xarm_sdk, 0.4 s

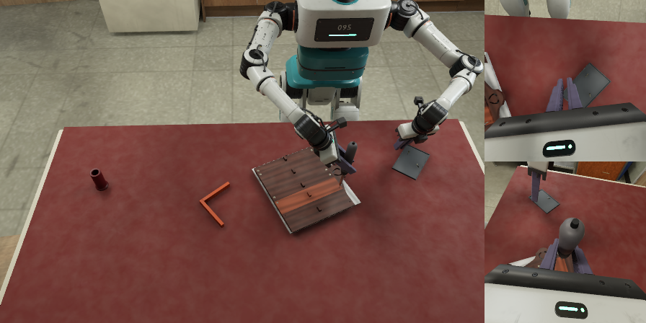R 602 -10 165, -1 65 -76, 100 0 -1, 31. L 451 215 84, -30 -7 -95, -23 97 0, 11. Base. Camera 1405 -359 1235, -61 -1 -79, 0 100 -2
right.set_servo_cartesian([601.9, -10.3, 164.7, -179.4, -40.5, 89.9])
right.set_gripper_position(206)
left.set_servo_cartesian([450.7, 215.4, 83.8, -179.8, -17.7, -166.9])
left.set_gripper_position(70)
base.move(0.0, 0.0, 0.0)

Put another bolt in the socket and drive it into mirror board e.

right.set_servo_cartesian([601.7, -10.5, 166.1, -179.4, -40.5, 89.9])
right.set_gripper_position(2)
left.set_servo_cartesian([439.7, 251.6, 81.7, -179.9, -6.0, -192.4])
left.set_gripper_position(90)
